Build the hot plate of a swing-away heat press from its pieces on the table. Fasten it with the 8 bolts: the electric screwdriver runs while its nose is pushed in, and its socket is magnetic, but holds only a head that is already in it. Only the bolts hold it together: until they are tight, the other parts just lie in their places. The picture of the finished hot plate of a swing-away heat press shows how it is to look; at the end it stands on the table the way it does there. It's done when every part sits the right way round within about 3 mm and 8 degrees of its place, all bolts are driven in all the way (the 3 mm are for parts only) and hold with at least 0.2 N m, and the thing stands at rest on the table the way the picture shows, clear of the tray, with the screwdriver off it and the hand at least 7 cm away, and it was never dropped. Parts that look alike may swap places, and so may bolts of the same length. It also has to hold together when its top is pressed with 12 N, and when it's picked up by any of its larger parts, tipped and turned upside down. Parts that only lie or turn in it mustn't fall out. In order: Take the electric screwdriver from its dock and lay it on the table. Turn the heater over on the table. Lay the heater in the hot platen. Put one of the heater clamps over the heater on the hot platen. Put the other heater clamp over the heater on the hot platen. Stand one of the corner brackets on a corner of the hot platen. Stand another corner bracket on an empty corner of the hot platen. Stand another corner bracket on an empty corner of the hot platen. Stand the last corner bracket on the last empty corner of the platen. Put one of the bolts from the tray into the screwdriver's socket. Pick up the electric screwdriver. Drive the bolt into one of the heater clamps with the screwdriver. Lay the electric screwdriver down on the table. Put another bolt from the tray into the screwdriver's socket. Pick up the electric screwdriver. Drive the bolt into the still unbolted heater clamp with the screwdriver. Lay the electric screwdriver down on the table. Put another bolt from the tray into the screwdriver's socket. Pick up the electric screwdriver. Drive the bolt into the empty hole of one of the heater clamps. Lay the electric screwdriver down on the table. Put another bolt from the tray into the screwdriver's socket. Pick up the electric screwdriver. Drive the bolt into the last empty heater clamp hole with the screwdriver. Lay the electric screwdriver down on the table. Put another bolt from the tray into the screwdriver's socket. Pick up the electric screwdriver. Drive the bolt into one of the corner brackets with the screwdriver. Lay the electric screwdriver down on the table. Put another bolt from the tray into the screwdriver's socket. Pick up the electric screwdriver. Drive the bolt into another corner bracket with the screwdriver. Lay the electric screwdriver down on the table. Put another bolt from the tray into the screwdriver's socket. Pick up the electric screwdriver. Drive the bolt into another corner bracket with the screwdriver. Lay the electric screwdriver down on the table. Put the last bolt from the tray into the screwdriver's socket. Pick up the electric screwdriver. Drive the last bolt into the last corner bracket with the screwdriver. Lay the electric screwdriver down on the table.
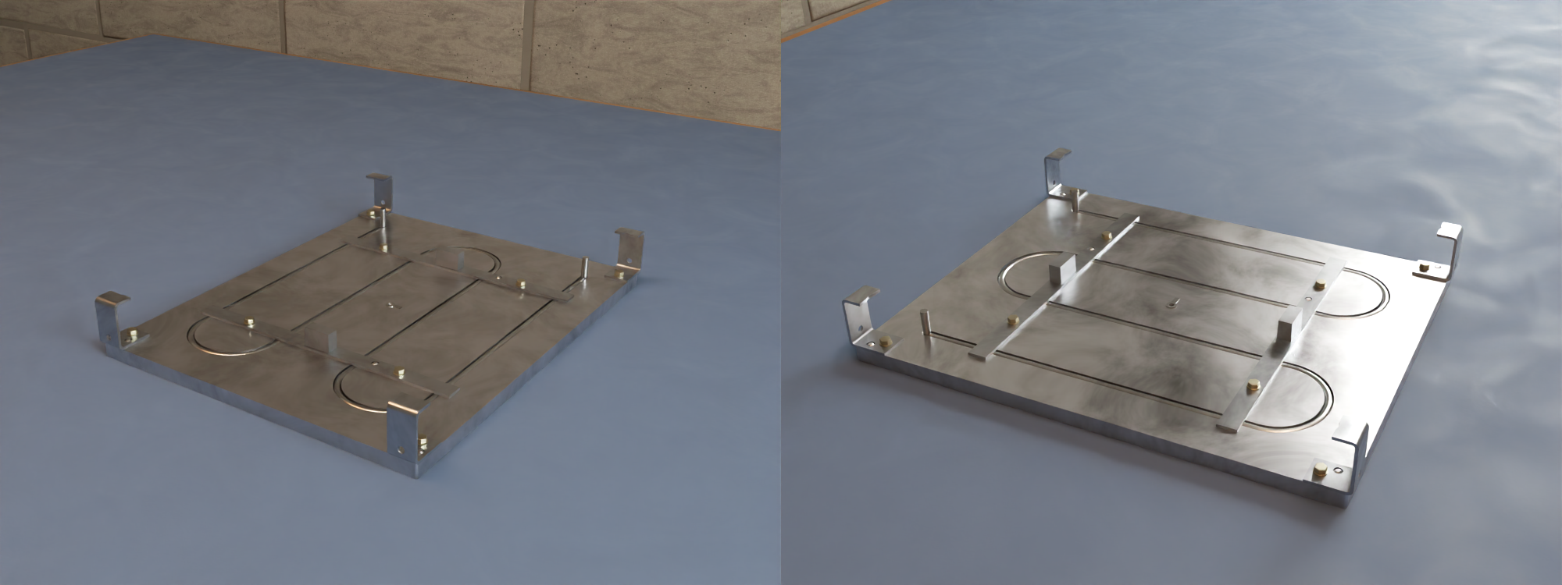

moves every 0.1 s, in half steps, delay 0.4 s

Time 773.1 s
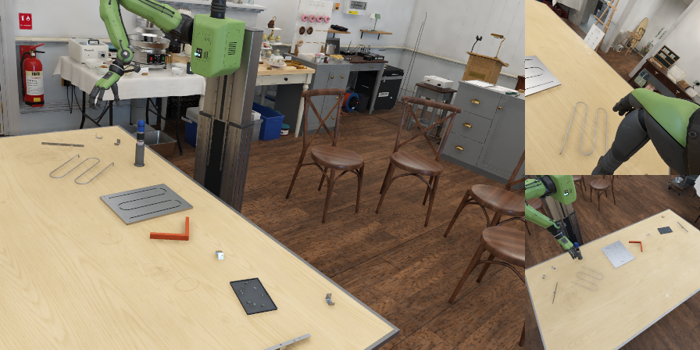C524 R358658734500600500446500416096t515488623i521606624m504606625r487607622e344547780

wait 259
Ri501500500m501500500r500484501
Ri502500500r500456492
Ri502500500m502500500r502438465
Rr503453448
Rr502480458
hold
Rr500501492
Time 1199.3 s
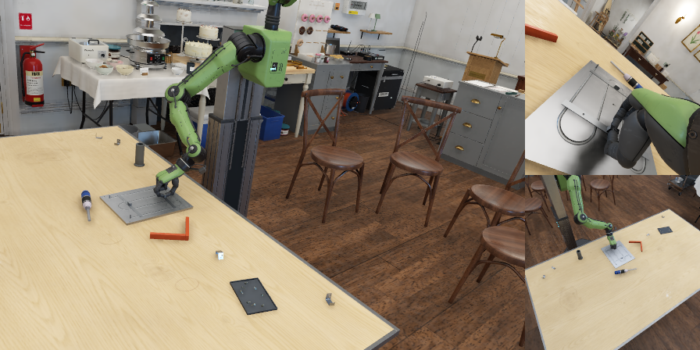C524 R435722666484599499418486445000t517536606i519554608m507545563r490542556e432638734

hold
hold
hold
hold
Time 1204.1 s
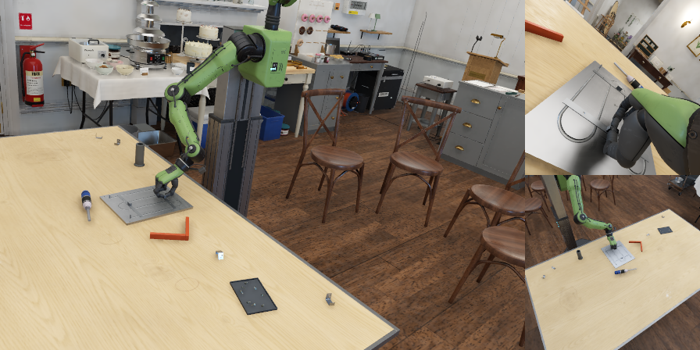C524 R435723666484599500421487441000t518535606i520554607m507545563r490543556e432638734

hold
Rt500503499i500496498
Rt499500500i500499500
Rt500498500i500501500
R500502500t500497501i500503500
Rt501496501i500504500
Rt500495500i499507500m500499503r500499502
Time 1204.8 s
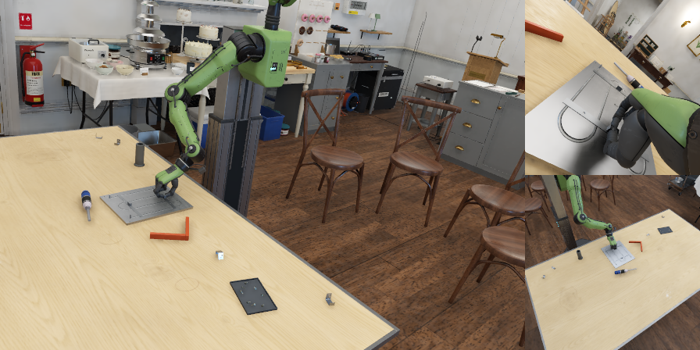C524 R435723666484599500420487441000t518536606i519554607m507545563r490543556e432638734

Rt500496500i499506500m500500506r500499505
Rt499500500m500500506r500498506
Ri499502500m499500506r500498506
Rt500501500m499499505r500499505
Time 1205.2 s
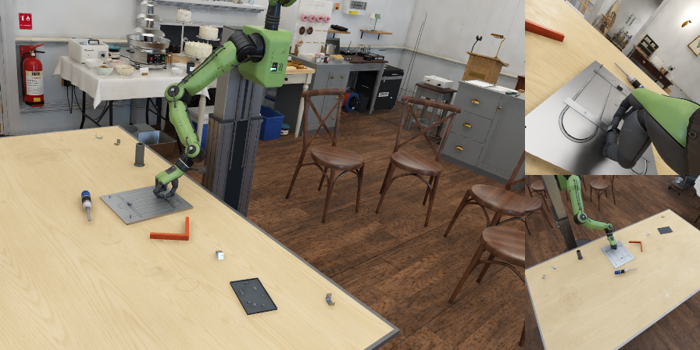C524 R435724665484599500421487441004t518532606i519557607m507545563r490543556e432638734

Rm500499504
Rm500500502
Rm500500501r500500501
hold
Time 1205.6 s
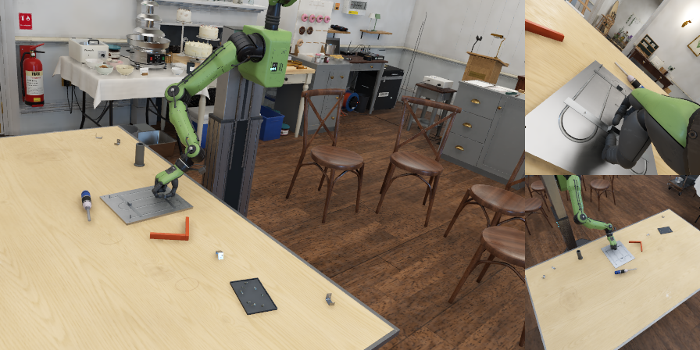C524 R435724665484599500421487441009t517530607i518563608m507544570r490540562e432638734

Rm500500501
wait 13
Rt500505500i501495500
hold
Ri501495500
Ri500495500
Rt500499500i500495500
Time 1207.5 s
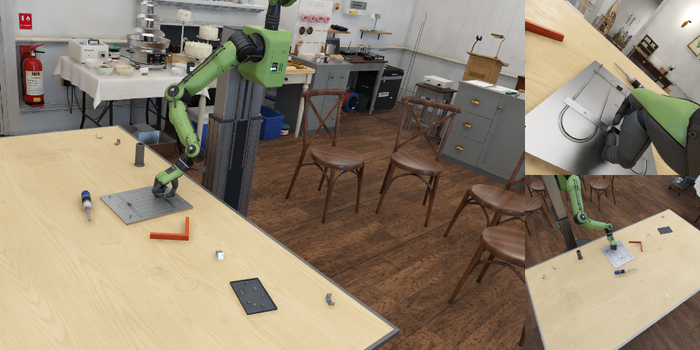C524 R435724665484599500421487441009t518530606i518564608m506543574r490540566e432638734

Rt500496500i500495500
Rt500498500i500499500
Rt500502499i500498499m500500499r500500499
Rt500505498i500497498m500500497r500500497
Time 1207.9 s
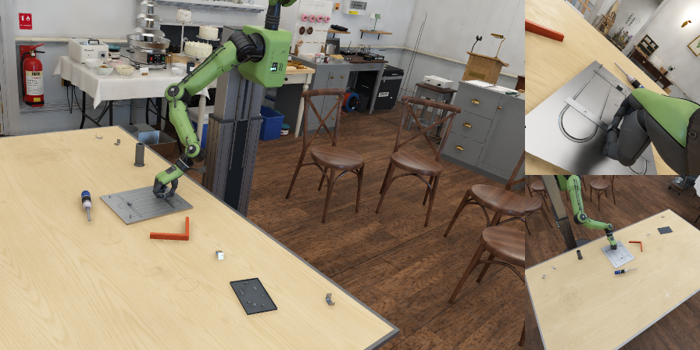C524 R435723665484599500421487441000t518535606i519557608m506543574r490540566e432638734

Ri501497498
Rt500505498i501495498m500500497r500500497
Rt500506498m500500497r500500497
Ri501494497m500500497
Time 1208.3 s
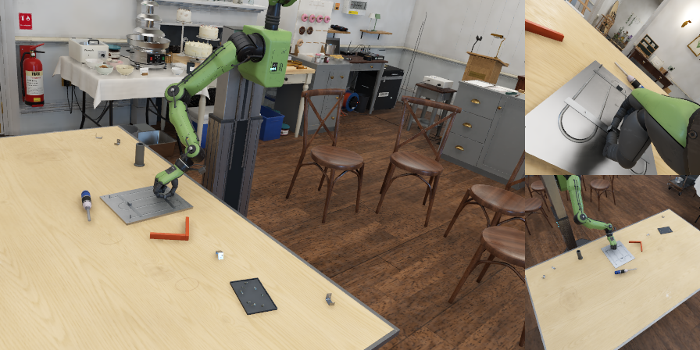C524 R435724665484599500421487441001t518533606i519555608m506543574r490540566e432638734

Rt501507497m500500497r500500497
Ri501493496m500500497
Rm500500497r500501497
Rm500500497
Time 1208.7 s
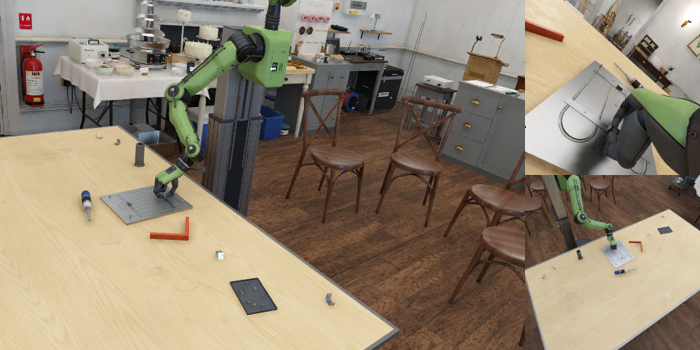C524 R435723665484599500421487441000t518534606i519555608m506543570r490540561e432638734

R500498500r500501498
R500494500m500501498r500501499
R500492500t501508496r500501499
R500490500500500502500m500501499r500501499
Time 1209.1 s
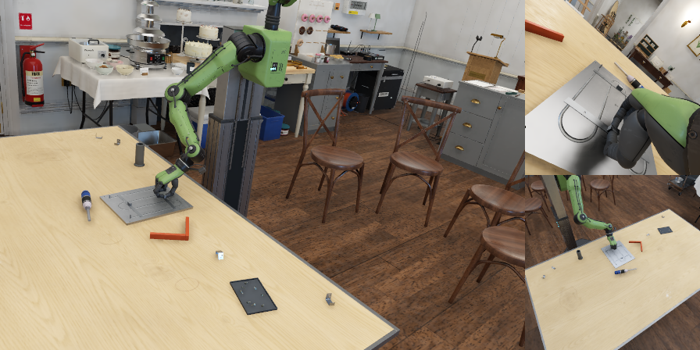C524 R435723665484599500420487441000t518534607i519555608m506543566r490541558e432638734

R500492500m500501499r500501499
hold
R500498500
hold
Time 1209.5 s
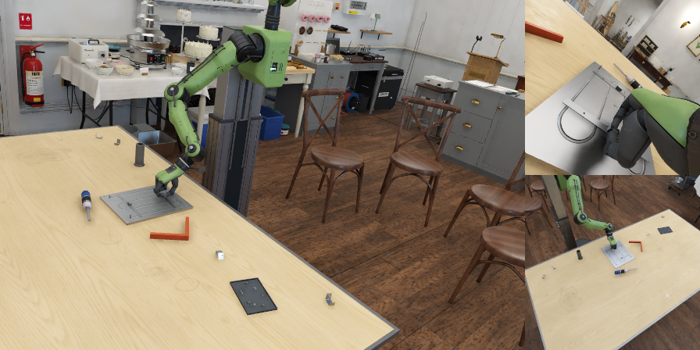C524 R435722666484599500421487441000t518535606i519554607m506544563r490542557e431637734

hold
hold
hold
hold
Ri501494497
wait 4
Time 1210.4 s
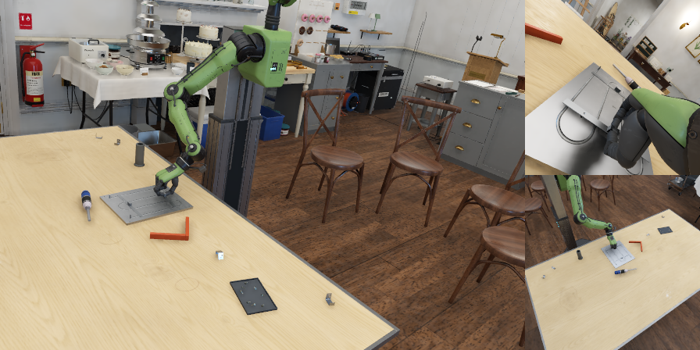C524 R435722665483599500421486441000t518535606i519554607m506545563r490543556e431637734

hold
hold
hold
hold
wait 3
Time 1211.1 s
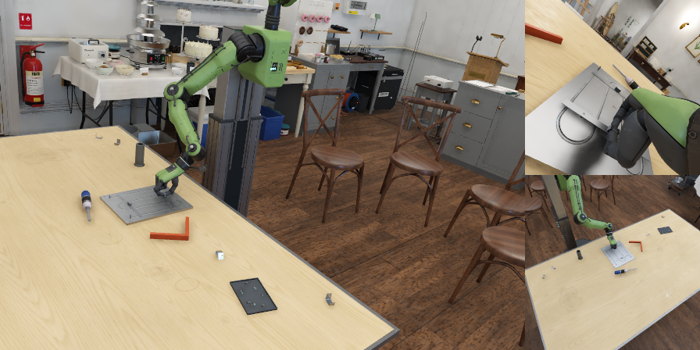C524 R435722665483599500421486441000t518535606i519554608m506545563r490543556e431637734

hold
hold
hold
hold
R500500500498498498500
R498504500499492496500
R498508500499486494500
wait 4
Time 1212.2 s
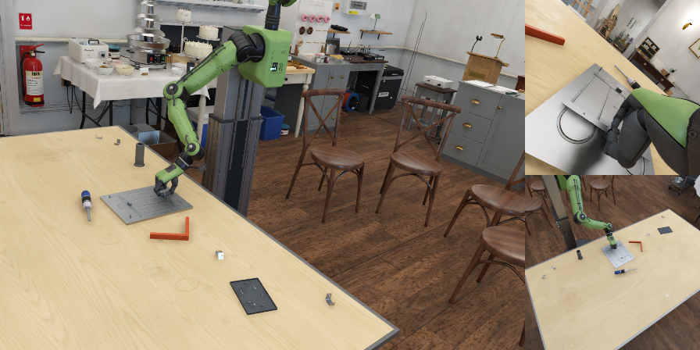C524 R435722665485599498423487438000t518536606i519554608m506545563r490543556e430636735

hold
hold
hold
hold
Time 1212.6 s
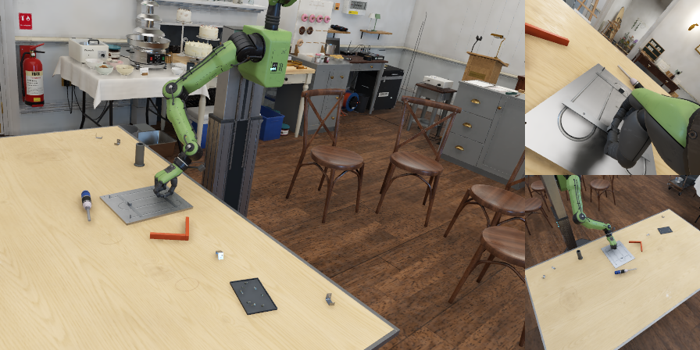C524 R434723665486599498424488436000t518536606i519554608m506545563r490543556e429635735

hold
R502498500
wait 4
R500500500
R500502500
R500504500
R502506500500500498500
R502506500
R502504500
hold
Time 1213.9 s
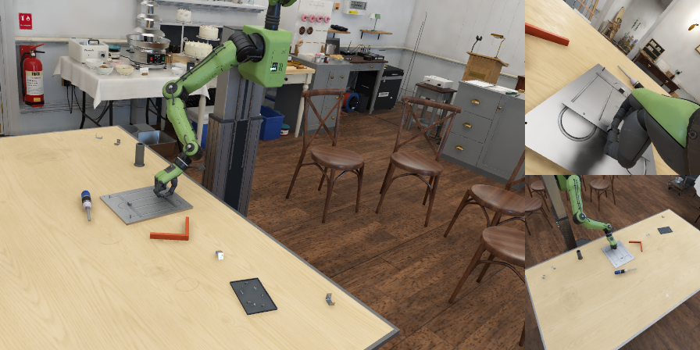C524 R435723665486599498424488436000t518536606i519554608m506545563r490543556e429635735

hold
Ri501493497
hold
Ri501494497
